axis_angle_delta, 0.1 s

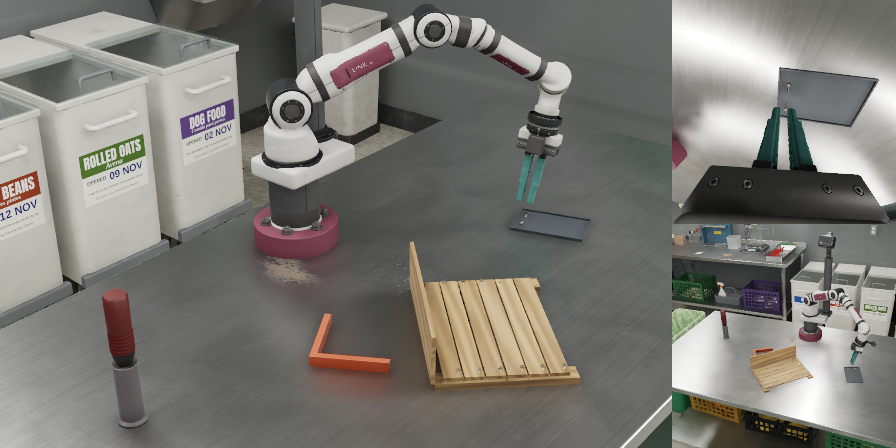R 312 354 59, -5 -23 -97, 95 29 -12, 10. Camera 1293 -1259 952, -61 65 -45, 74 67 -3

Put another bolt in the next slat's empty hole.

position: -1.0 2.9 -0.3; rotation: 0.24 -0.95 -0.22 6.7
